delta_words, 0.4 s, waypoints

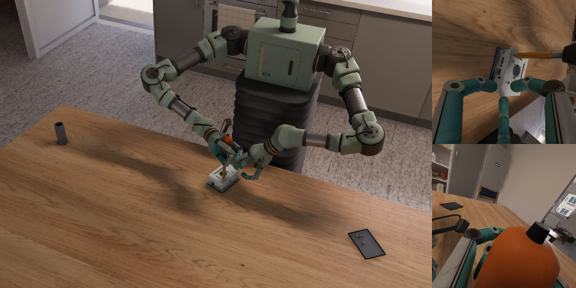R 110 956 1138, 51 -1 -86, -86 10 -51, 0, tips 0 0 136, -14 -15 81, 1 -1 86. L 134 1092 1245, -67 75 3, -73 -65 -22, 26, tips 0 21 132, 18 -11 132, -18 -11 132. Base. Camera 1158, 3 61 79, 100 -4 0

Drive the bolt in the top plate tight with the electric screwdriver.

R down 4 tipaway 0 open 2t500500500i535518441m486516435 L right 0 close 1i500500500m500500500 B500501500
